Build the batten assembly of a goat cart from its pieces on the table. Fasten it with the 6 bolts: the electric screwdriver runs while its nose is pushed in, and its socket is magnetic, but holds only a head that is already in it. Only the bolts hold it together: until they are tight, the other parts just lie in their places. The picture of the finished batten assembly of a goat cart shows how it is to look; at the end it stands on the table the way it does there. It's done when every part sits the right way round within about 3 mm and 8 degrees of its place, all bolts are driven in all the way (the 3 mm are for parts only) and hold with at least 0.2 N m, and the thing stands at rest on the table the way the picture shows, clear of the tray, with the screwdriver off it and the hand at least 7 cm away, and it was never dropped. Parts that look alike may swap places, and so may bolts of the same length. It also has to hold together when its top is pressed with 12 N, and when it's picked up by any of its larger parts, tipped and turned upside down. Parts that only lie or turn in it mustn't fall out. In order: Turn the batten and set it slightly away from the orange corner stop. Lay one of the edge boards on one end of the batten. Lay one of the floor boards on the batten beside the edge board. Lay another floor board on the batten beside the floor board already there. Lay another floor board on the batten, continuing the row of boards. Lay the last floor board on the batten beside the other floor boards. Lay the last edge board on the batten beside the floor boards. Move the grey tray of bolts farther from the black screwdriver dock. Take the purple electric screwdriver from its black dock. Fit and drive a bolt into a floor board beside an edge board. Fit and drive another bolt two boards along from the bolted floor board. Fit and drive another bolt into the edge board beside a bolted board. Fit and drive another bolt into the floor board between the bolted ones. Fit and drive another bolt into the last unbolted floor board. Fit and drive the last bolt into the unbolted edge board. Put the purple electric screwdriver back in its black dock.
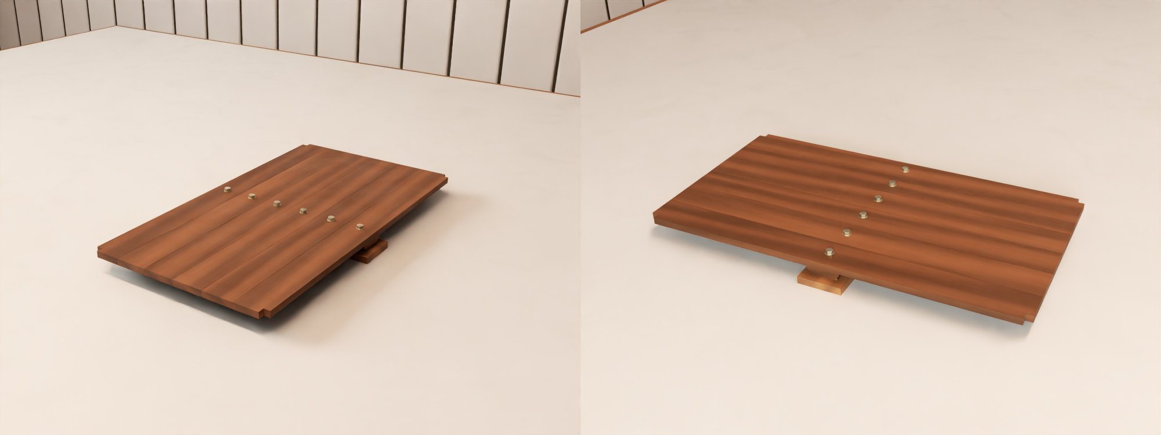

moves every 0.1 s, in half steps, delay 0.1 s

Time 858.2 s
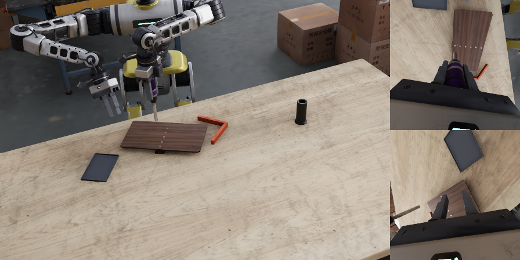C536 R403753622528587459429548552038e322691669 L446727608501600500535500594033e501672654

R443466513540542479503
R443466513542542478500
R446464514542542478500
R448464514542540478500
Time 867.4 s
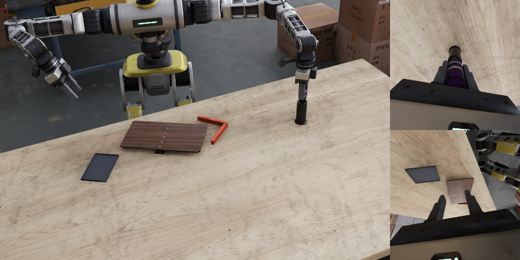C536 R375734628548587498504500600046e310694690 L584760643500600500534500594033e566696712

L500508500
L498506501
hold
L498502501500500500500
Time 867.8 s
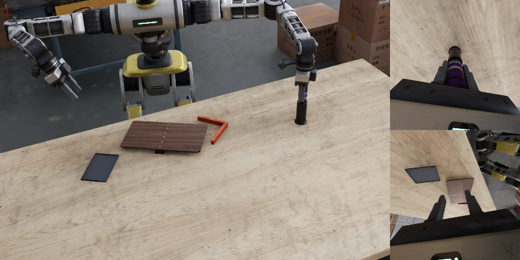C536 R375734628548587498504500600046e310694690 L584761643500600500534500594033e566697712

hold
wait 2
L499504502500500500523
hold
L500504500
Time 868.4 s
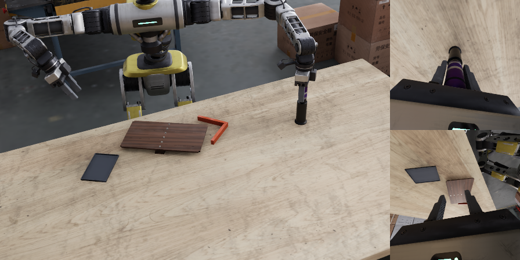C536 R375734628548587498504500600046e310694690 L584762643501600500534500594056e566697713

hold
L500494500
L500480500
L501458498
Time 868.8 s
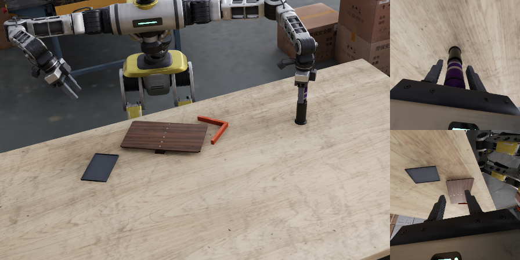C536 R375734628548587498504500600046e310694690 L584760643500600500534500594056e566697713

L501438498
L500428500
L500424500
L500426500
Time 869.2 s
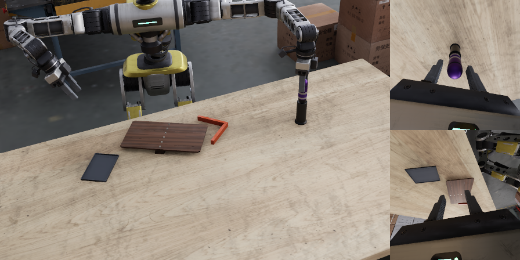C536 R375734628548587498504500600046e310694690 L584745643501600499534500594056e565695713

L498430501
L498440501
L498456501
L498476501
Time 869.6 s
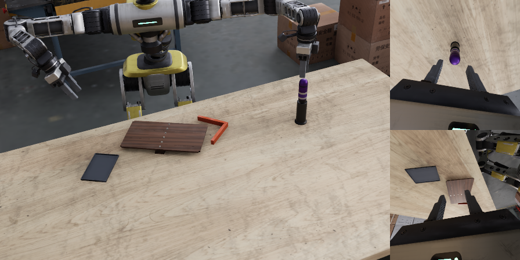C536 R375734628548587498504500600046e310694690 L584731643501600500534500594056e565692711

L500490500
hold
hold
hold
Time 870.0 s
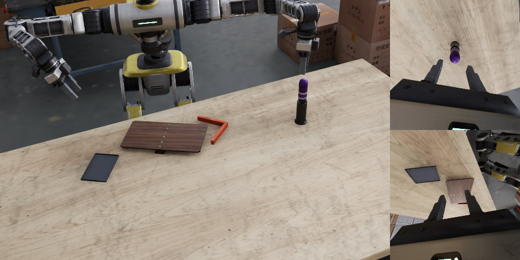C536 R375734628548587498504500600046e310694690 L584730643501600500534500594056e565692711

hold
hold
hold
hold
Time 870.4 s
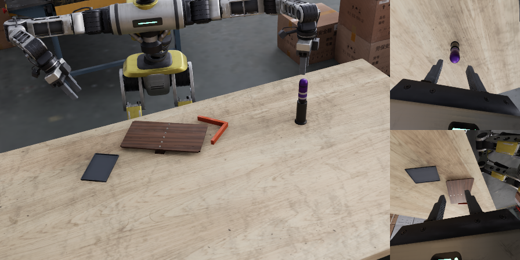C536 R375734628548587498504500600046e310694690 L584730643501600500534500594056e565692711

hold
hold
hold
hold
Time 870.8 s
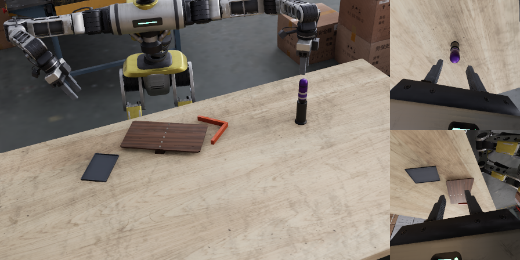C536 R375734628548587498504500600046e310694690 L584730643501600500534500594056e565692711

done
